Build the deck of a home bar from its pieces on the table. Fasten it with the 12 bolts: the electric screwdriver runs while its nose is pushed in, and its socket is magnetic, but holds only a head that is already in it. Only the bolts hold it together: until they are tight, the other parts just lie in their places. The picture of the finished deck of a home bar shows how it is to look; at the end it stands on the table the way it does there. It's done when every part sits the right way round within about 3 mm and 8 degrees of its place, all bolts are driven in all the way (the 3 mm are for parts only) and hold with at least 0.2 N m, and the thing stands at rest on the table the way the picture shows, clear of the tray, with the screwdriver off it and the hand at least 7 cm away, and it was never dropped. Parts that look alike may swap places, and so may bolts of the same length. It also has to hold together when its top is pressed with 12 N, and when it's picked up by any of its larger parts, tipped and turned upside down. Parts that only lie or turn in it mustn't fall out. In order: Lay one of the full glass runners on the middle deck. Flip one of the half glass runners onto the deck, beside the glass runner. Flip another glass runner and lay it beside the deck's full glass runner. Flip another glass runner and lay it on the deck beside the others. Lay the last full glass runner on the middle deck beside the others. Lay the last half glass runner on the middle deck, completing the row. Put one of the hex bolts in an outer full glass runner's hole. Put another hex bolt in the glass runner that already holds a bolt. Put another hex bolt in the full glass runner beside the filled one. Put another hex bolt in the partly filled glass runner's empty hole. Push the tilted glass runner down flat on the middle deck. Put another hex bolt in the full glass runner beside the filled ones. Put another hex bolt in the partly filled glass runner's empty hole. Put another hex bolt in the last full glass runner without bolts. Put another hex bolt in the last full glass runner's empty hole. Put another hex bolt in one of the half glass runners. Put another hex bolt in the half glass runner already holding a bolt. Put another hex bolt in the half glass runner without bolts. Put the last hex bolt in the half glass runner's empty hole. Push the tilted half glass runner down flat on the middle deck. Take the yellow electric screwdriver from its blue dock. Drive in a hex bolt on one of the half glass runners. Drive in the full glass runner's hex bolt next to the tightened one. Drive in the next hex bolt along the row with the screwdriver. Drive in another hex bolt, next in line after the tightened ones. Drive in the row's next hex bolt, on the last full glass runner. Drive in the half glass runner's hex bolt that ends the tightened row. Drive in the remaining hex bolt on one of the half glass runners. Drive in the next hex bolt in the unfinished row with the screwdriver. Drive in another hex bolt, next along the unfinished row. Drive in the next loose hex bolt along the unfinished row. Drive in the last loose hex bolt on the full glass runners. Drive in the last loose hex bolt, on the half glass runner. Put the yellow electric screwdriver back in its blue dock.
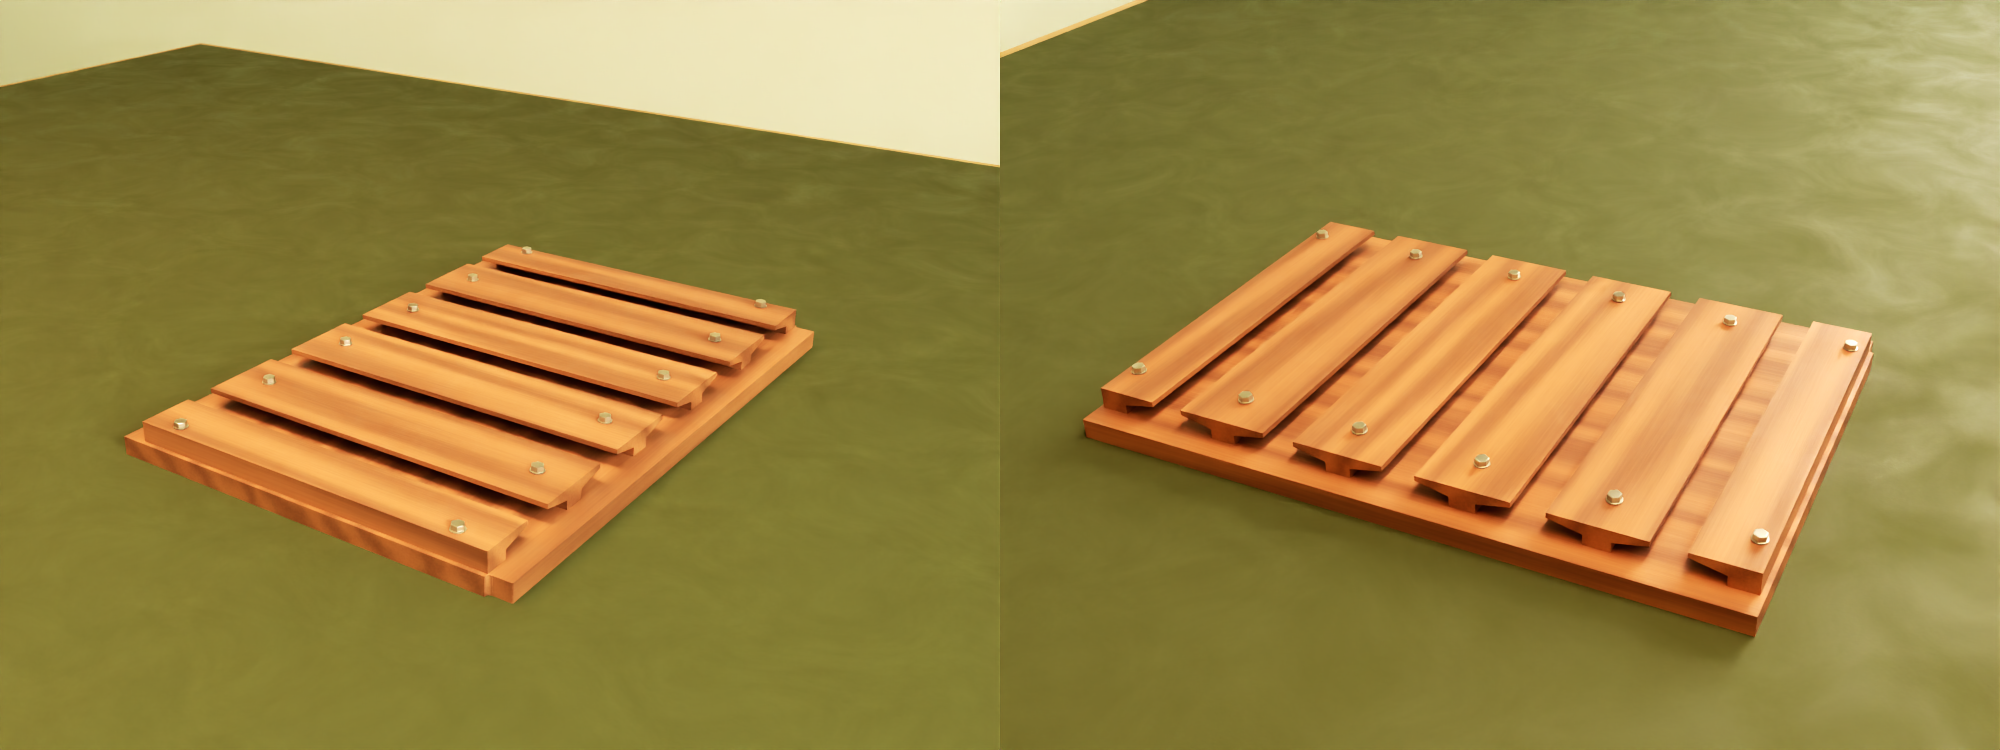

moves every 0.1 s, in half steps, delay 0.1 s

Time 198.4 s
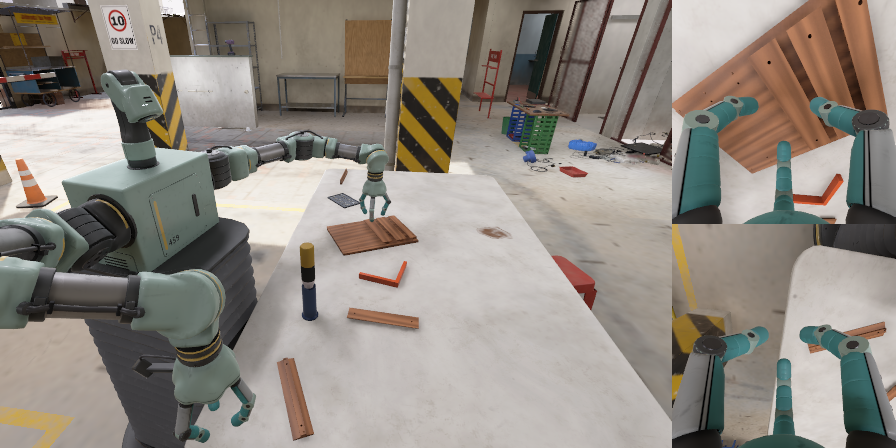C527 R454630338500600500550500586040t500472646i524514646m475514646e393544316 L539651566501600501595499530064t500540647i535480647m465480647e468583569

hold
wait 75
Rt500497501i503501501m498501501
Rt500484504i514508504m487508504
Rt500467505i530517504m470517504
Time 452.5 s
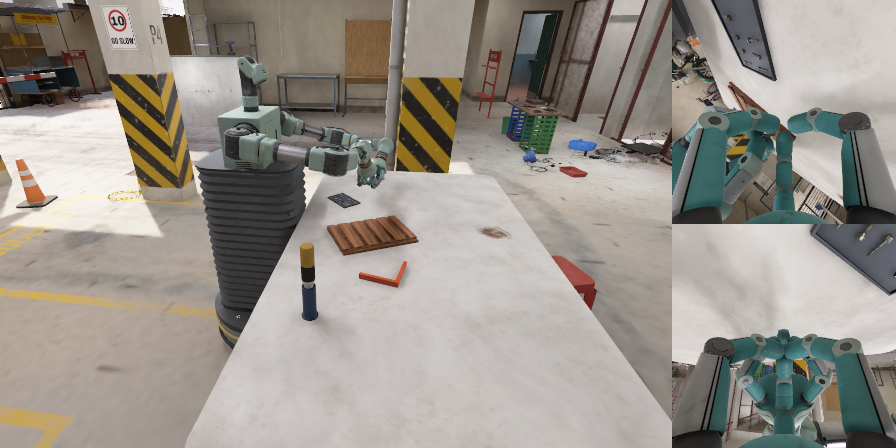C527 R543650648525582552440471575000t500491632i507505632m494504631e499594554 L545656651467565432529576559011t500513632i512493632m489494631e499614720

R495490486498500502500t500501500i498499499 L472496491511532478500
R497490480496500502500 L455500478517548467500
R499492472494500504500 L435502470524566455500
R501494464492500504500e498480488 L421504463528580445500
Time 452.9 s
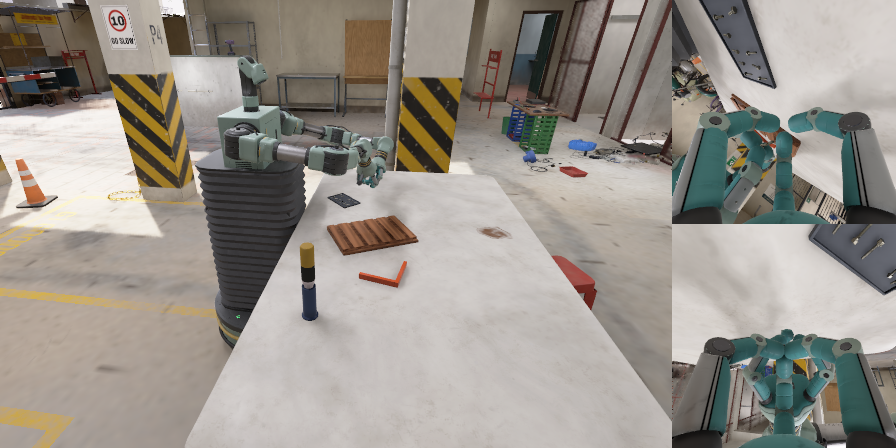C527 R543649646525582551441471575000t500491632i507505632m494504631e499592552 L542656651465571439542570558012t500514633i512493633m488493632e500612720

R504496456490500504500 L410504459532592439500
R512494448488500504500t500501500i496497497m502497498 L396506452532600437500m503493501
R524492439486502503500t500501500i494497496m500493498 L382510445534606435500m506486503
R541494429482504507500t500501501i494498497 L368512439535608433500m506480504
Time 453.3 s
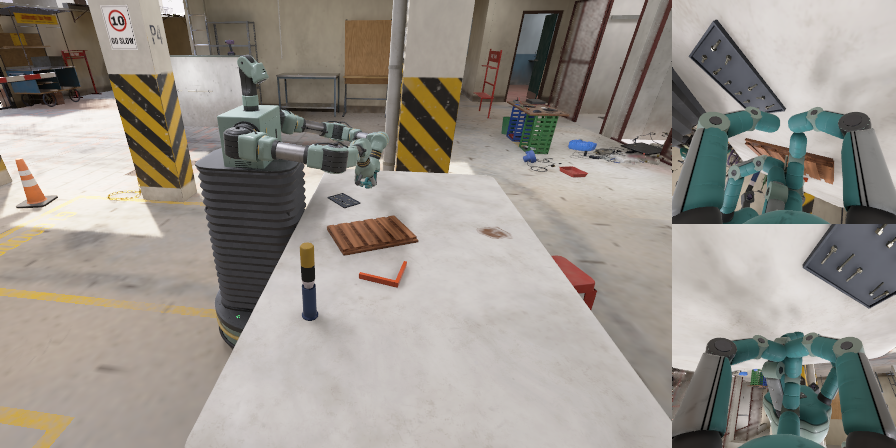C527 R539649640521585548440473575003t500494629i508504632m504514628e498589547 L534657649469588465578545543015t500514633i512493633m483509629e503605720

R498498500500500502500t500505498i491501497m487486504 L500498500502500498500m505481504
Ri490501496m488485503 Lm503483503
Rt500505497i489500495m490485502 Lm503483503
Rt500506497i490499495m494485500 Lm501487502
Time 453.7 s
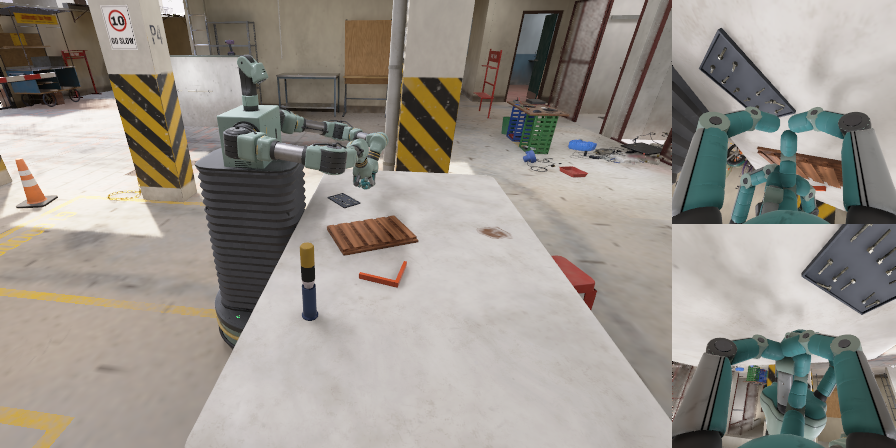C527 R537648638523584549437475573005t500493631i508500631m508514626e497589544 L532657648465588468581546537010t500514633i512493633m489497632e504604718

Ri490499495 Lm500489502
L492496496500504492500
R506500498t500506496i489499494
Lm499493501
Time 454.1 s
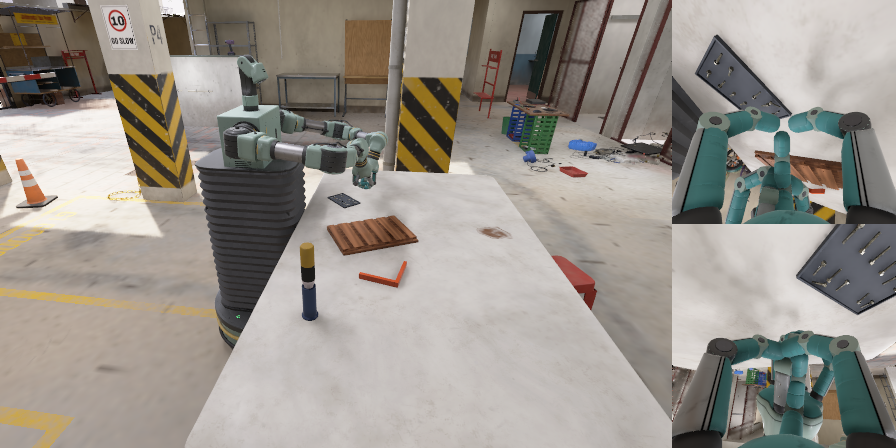C527 R536648638521585548437474573004t500493632i508500631m507514627e497589545 L533658649468590470583542538012t500514633i512493633m490491633e504604718

hold
Lm499494501
hold
Lm499494501
Lm499495501
hold
hold
Lm499495501
hold
hold
Lm499495501
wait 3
R504498500500502500500 Lm500495501
hold
hold
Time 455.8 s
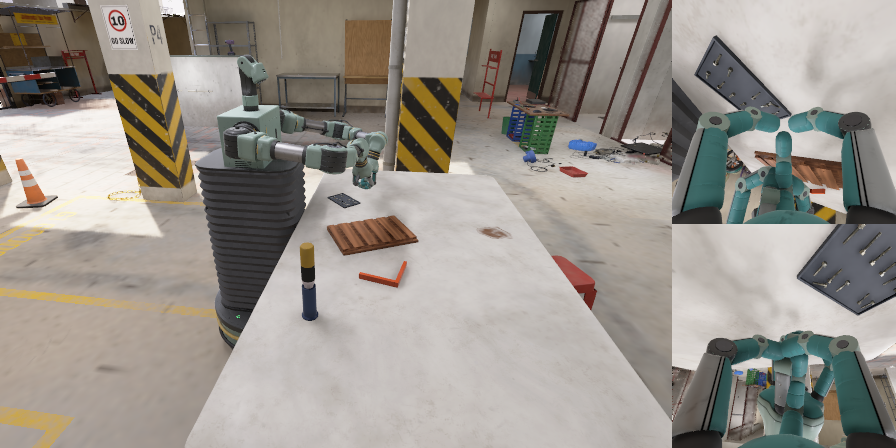C527 R536648638521585548437474573004t500493632i508499631m507514627e497589545 L533658649468590470583542537012t500514633i512493633m488493633e504604718

hold
Lm499496501
hold
hold
L492496496
hold
hold
Lm500495500
hold
hold
Lm499495501
hold
Lm499495502
hold
hold
hold
hold
hold
hold
hold
hold
hold
hold
hold
hold
hold
hold
hold
hold
hold
hold
Lm500495501
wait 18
Lm499494502
L492496496
L496496498
L498496500m499494501
L502496500
L506494502
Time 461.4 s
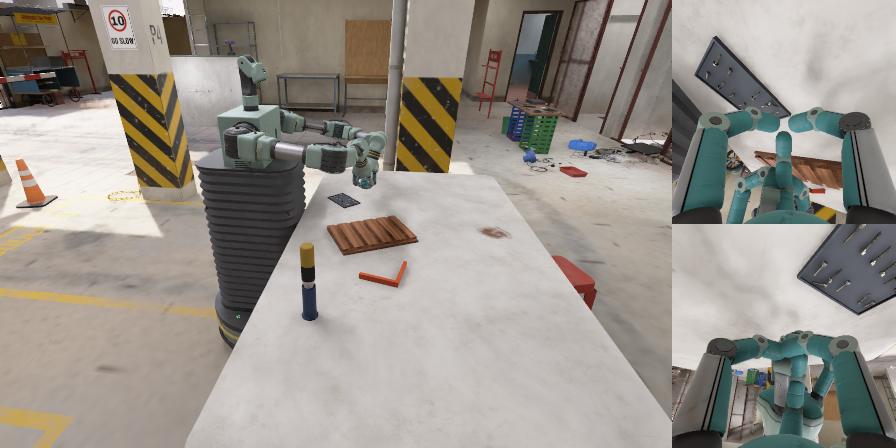C527 R536648638521585548437474574003t500493632i508499631m506513627e497588545 L534658649468590470583541537012t500514633i512493633m488493633e504603718

Rm496486499 L508494504
L508494506m500496500
R502500498 L508496508m500497500
L508496508m500498500
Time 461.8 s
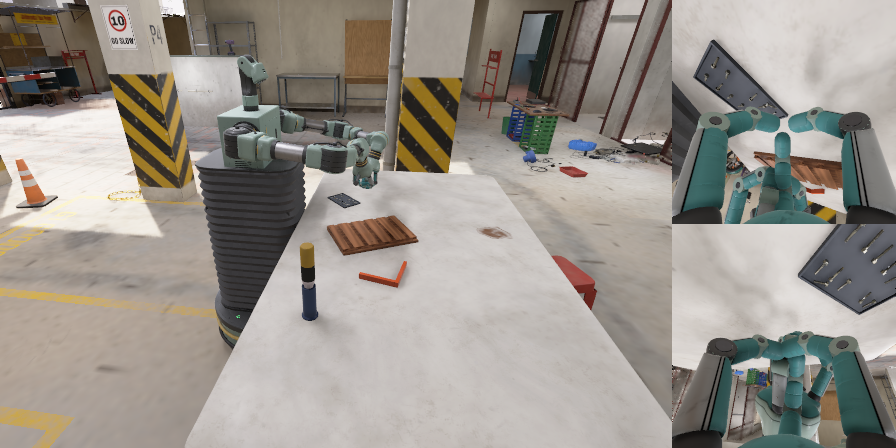C527 R537648638521585548437474574002t500493632i507500631m503512629e498588546 L535658650469590471583541537013t500514633i512493633m487491633e504603718

Ri490498494 L508496510
Rm501488496 L508496512m501499500
L508496512m502499499
L507494514m503500499
